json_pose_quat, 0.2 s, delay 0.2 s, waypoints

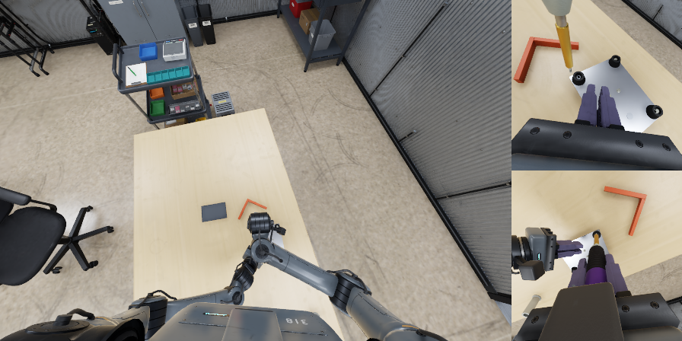R 258 -6 250, 0 0 -100, 100 0 0, 29. L 194 -28 99, 69 -35 -64, -45 -89 0, 9. Base. Camera 216 4 1055, 36 2 -93, 7 -100 0
{"right": {"position": [0.258, -0.006, 0.250], "rotation": [0.001, -0.708, -0.706, 0.000], "gripper": 0.029}, "left": {"position": [0.194, -0.028, 0.099], "rotation": [0.099, 0.881, -0.210, 0.413], "gripper": 0.009}, "base": [0.000, 0.000, 0.000]}

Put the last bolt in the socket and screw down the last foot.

{"right": {"position": [0.257, -0.020, 0.234], "rotation": [0.005, -0.708, -0.706, -0.001], "gripper": 0.000}, "left": {"position": [0.194, -0.028, 0.100], "rotation": [0.097, 0.881, -0.210, 0.413]}}
